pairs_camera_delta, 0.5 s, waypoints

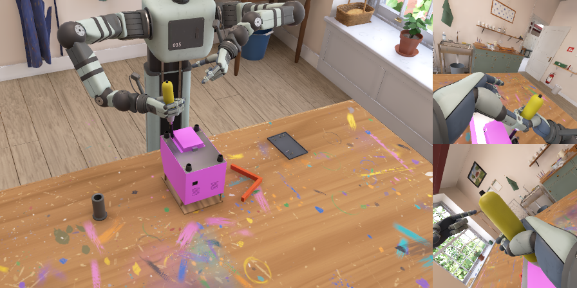R -109 -140 1558, 94 -27 23, 35 61 -71, 0, tips 12 46 97, 18 39 104, 4 34 101, -10 36 100. L -52 -222 1517, -88 48 -2, -35 -61 71, 61, tips 13 11 103, 13 -88 104, 6 -37 62, -8 -34 55. Base. Camera 1218, 7 -77 -63

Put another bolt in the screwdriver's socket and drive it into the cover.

R: position x=-2 y=-1 z=+3 rotation rx=-0.2 ry=-0.2 rz=+0.2 grip=+1 thumb thumb_x=+5 thumb_y=+18 thumb_z=-11 index index_x=-2 index_y=-17 index_z=-10 middle middle_x=+1 middle_y=-2 middle_z=-2 ring ring_x=+0 ring_y=-1 ring_z=-1 | L: position x=+0 y=+0 z=+0 grip=-1 thumb thumb_x=+0 thumb_y=+0 thumb_z=+0 index index_x=+0 index_y=-1 index_z=-1 middle middle_x=+0 middle_y=+0 middle_z=+0 ring ring_x=+0 ring_y=+0 ring_z=-1 | base forward=+0 left=+0 turn_left=+0.0
